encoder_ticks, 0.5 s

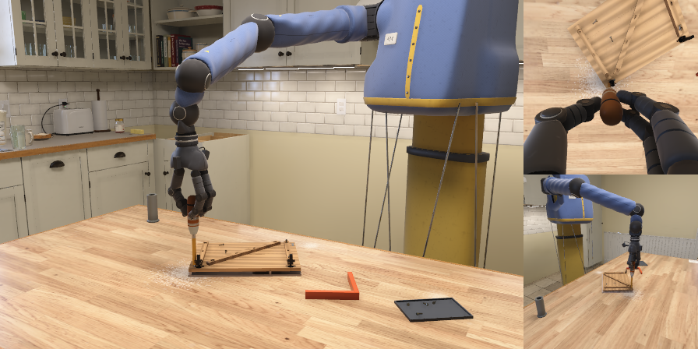R joints 85 -1 -117 40 -68 19 23, 980 13 188, -4 3 -100, -38 93 4, 18, tips 0 -24 175, 15 18 177, -15 13 176. Torso joints 913. Base. Camera 1505 1152 523, -54 -82 -19, -83 55 0
3012,2039,714,2499,1274,2266,2307,18,0,-24,175,15,18,177,-15,13,176,913,0,0,2048

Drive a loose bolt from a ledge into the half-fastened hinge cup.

3013,2039,715,2500,1272,2267,2307,3,0,-4,166,15,-3,168,-15,4,172,913,0,0,2048
